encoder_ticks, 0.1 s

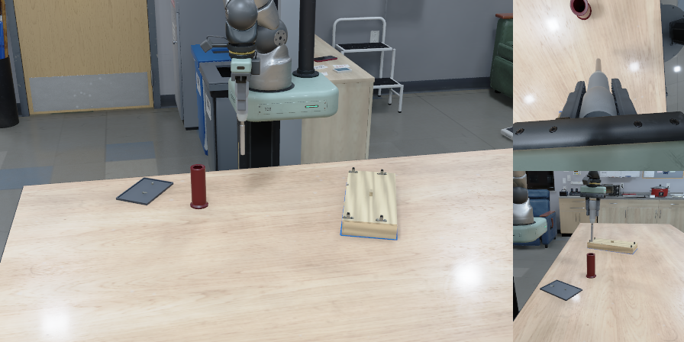R joints 61 27 52 111 -26 56 105, 464 -157 275, -4 0 -100, -98 21 3, 35. Torso joints 564. Base. Camera 2040 -420 771, -90 17 -39, 19 98 0
2746,2359,2636,3311,1753,2689,3245,35,564,0,0,2048

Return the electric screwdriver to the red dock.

2766,2357,2596,3284,1768,2685,3269,1,564,0,0,2048
